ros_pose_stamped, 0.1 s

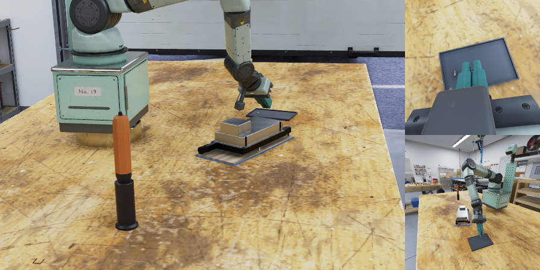R 446 282 47, 31 67 -68, 94 -34 9, 6. Camera 637 -1728 570, -19 94 -30, 98 19 -2
pose: {position: {x: 0.4461, y: 0.2815, z: 0.0467}, orientation: {x: -0.739, y: -0.540, z: -0.351, w: 0.196}}
gripper: {position: 0.0060}

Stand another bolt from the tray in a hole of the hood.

pose: {position: {x: 0.4429, y: 0.2672, z: 0.0591}, orientation: {x: -0.715, y: -0.595, z: -0.339, w: 0.142}}
gripper: {position: 0.0038}
